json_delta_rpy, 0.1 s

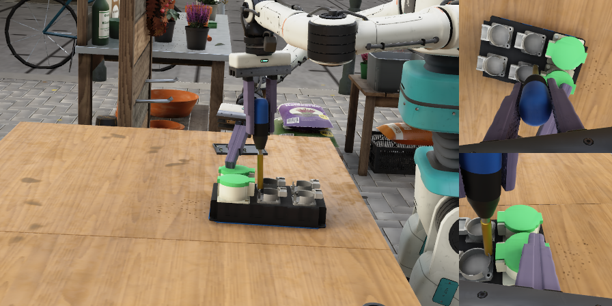R 513 129 866, 11 85 -52, 99 -13 1, 0. L 451 140 955, -7 2 -100, 88 47 -5, 36. Base. Camera 337 1789 1363, 10 -96 -27, -99 -12 6

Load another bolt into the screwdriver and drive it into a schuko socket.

{"left": {"grip": 0.21}}
